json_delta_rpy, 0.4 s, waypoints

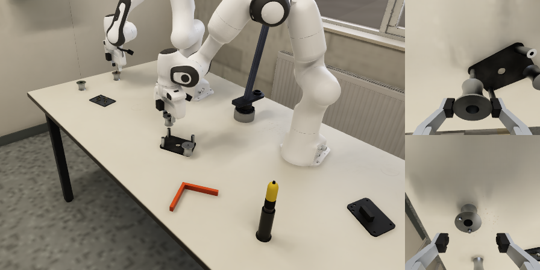R 248 -764 82, -1 1 -100, 9 100 1, 68. L 394 -82 107, 0 -1 -100, 12 99 -1, 50. Camera 1164 945 818, -58 -62 -53, -74 67 4

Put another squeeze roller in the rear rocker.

{"right": {"position": {"x": 0.5, "y": -4.6, "z": -13.8}, "rotation": {"roll": -0.6, "pitch": -0.2, "yaw": 0.0}}, "left": {"position": {"x": 0.2, "y": -0.1, "z": -7.7}, "grip": 0.49}}
